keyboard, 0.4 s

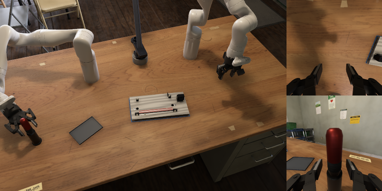R -543 995 619, 74 9 -66, -67 0 -75, 60. L 436 937 909, 0 100 0, -95 0 -32, 60. Camera 1109, 0 77 63, 100 0 0

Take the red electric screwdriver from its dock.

R> a11 r1 w10
